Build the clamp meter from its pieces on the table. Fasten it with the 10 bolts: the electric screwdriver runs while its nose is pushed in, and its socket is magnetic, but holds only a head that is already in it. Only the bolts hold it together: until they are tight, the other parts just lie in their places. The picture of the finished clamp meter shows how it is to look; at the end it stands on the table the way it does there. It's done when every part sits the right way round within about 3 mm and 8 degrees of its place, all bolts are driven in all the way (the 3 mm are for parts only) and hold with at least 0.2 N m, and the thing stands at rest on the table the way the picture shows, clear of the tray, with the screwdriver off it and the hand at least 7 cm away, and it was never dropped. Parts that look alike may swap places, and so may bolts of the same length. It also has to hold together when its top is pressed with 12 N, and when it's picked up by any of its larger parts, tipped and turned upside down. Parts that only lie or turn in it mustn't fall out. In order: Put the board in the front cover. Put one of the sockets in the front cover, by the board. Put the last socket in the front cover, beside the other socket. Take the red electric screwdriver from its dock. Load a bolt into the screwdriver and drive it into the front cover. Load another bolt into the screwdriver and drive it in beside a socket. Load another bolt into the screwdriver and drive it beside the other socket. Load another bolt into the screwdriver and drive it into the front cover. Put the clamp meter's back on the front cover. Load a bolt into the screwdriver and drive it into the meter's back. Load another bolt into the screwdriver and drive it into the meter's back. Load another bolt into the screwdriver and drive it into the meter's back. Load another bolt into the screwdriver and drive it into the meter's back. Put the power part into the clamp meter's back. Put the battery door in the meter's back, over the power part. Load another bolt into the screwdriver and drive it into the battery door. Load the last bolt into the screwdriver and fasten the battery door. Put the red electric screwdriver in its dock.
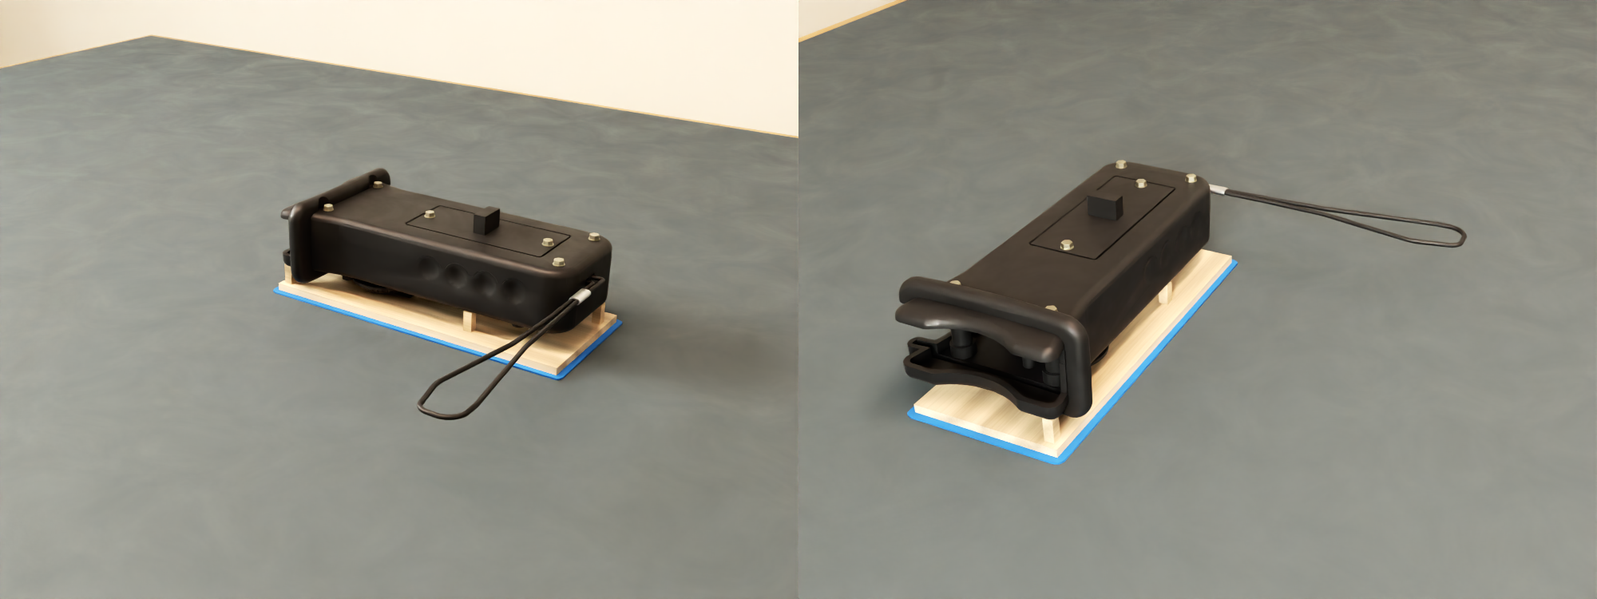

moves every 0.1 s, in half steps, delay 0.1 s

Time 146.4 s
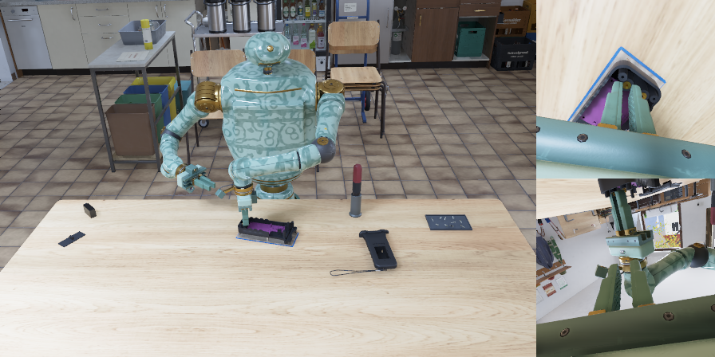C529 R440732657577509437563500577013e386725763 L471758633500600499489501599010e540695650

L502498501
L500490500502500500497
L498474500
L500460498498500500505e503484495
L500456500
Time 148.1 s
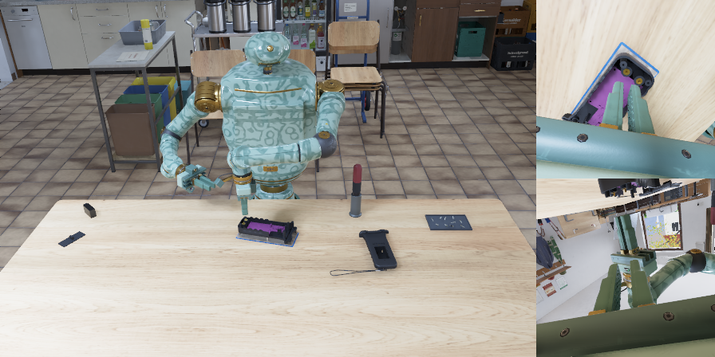C529 R441732657577509437563500578013e386725763 L471747633500600499489501599008e541689649

B492508537
B490511550
B488513560
B486514567
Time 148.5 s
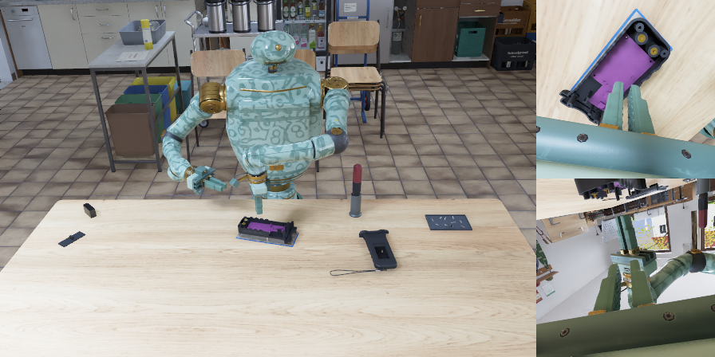C529 R457732654585509448552500585013e390725750 L490747635500600499476501597008e561689661

L500498502 B485515570
B485515569
B486514564
R498500500 B488512558
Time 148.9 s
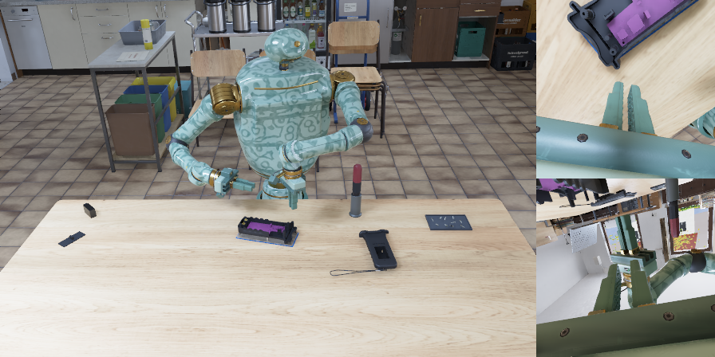C529 R485732654594509467533500594013e399725734 L521746642500600499456501590008e585689683

B490510548
B493508535
B496504519
hold
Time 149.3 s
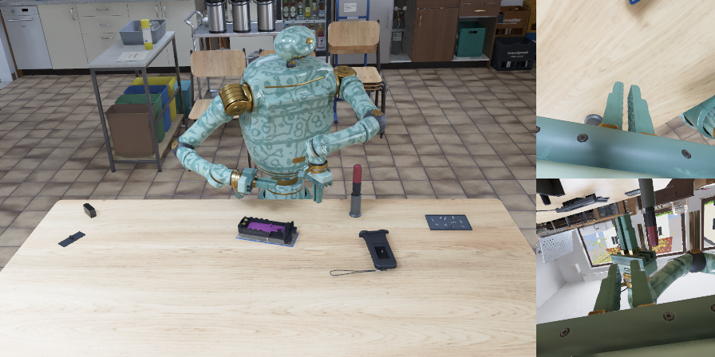C529 R501732657597509479521500598013e405725727 L539746650500600499445501583008e595689696

hold
hold
hold
hold
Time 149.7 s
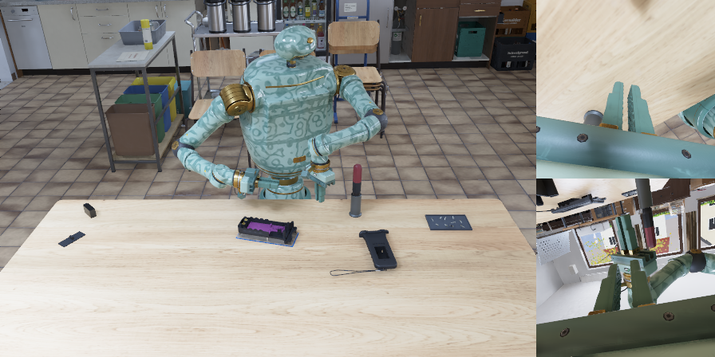C529 R502732657597509480520500598013e405725727 L539747650500600499445501583008e595689696

hold
hold
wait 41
L500498502
L504496507
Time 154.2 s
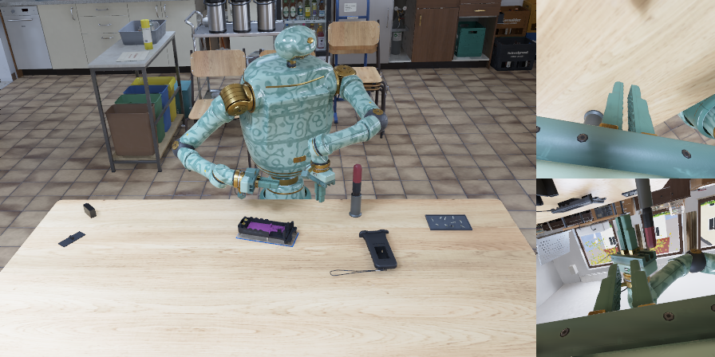C529 R501732657597509480520500598013e405725727 L539746650500600499445501583008e595689696

L508492515
L517482535
R500498502500500500537 L526472555
R507496502499500504500 L534464570
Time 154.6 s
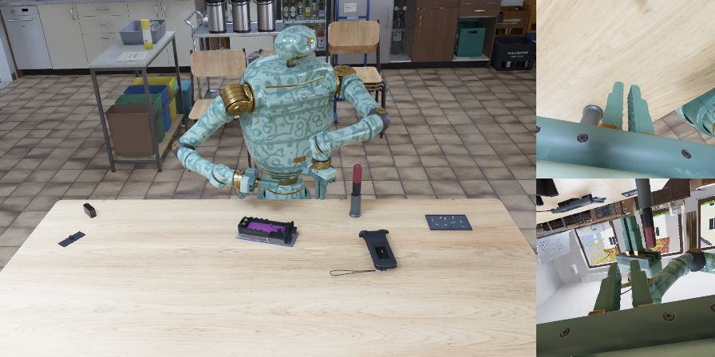C529 R501732657597509480520500598013e405725727 L542744656500600499445501583008e602688699

R515494501496500509500 L540456579
R533486500489498523500 L545454584
R551476500486494534500e464442385 L548454585
R561470504482492537500e485450372 L551460572
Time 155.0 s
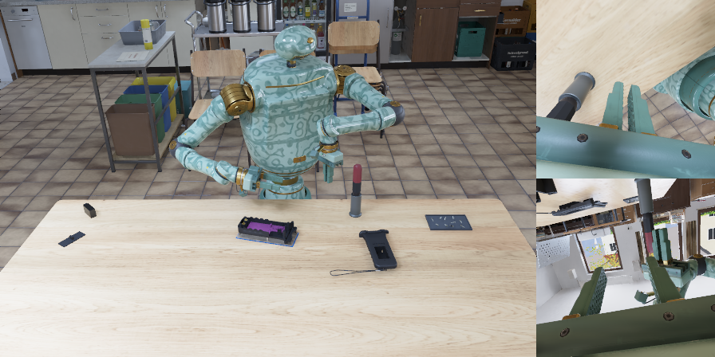C529 R507730657596521480518507598050e399718712 L551734673500600498445501583008e617683706

R562470507483492539500e522492389 L551468555
R559472504483492539500 L555472546
R559474496485490539500 L561474539e551488549
R557474498485488539500 L566476535
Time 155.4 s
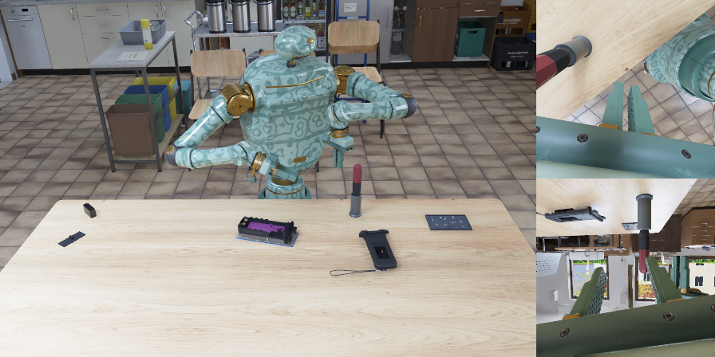C529 R519725658589542482509522597050e405718694 L561728684500600499445501583008e627681713

R559474504485486541500 L570476534
R564476509486484543500 L572470534
R568476510486482545500 L574468533
R574476509489478546500 L579470528
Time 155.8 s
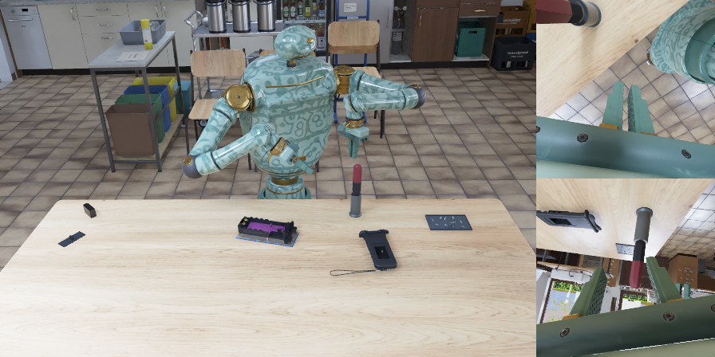C529 R533720658574566485490532594050e428716666 L576722691500600499445501583008e639677727

R582472507490472550500 L587472520
R582476509491470554500 L594476506
R580480509493470553500 L597480493
R582484509496468550500 L600484481
